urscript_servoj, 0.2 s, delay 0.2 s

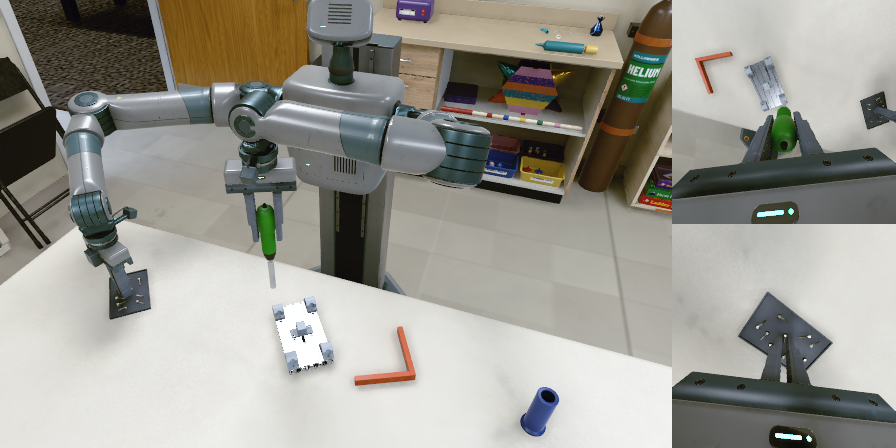R joints 95 62 -107 106 -91 77 -117, 560 -403 18, -1 0 -100, 34 94 0, 9. L joints 114 18 -89 104 -66 92 -68, 506 2 284, 0 0 -100, 43 -90 0, 36. Torso joints 590. Base. Camera 1135 379 889, -73 -27 -63, -35 94 1
servoj([1.6509, 1.0882, -1.8613, 1.8482, -1.5924, 1.3483, -2.0373]) # right
rq_move(237) # right
servoj([1.9889, 0.3069, -1.5502, 1.8073, -1.1536, 1.6120, -1.1842]) # left
rq_move(183) # left
set_torso([0.590])
set_base([0.000, 0.000, 0.0000])

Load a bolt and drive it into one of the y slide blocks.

servoj([1.6520, 1.0879, -1.8593, 1.8480, -1.5915, 1.3522, -2.0368]) # right
rq_move(236) # right
servoj([1.9898, 0.3075, -1.5488, 1.8067, -1.1519, 1.6127, -1.1846]) # left
rq_move(202) # left
set_base([0.000, 0.000, -0.0001])
